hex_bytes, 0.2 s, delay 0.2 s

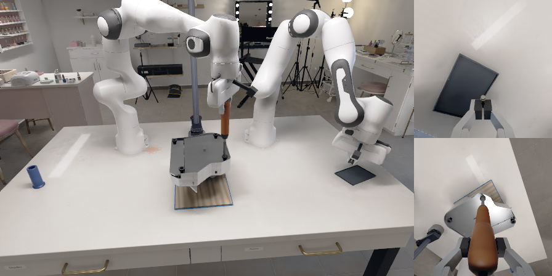R 56 315 813, 2 100 0, -44 1 -90, 35. L 618 615 925, -21 98 -2, -80 -17 58, 2. Camera 695, -1 47 88, 100 2 0

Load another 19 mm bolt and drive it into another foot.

80F7F9800800800800B089CD93B7DE70E8FC8FCF0E
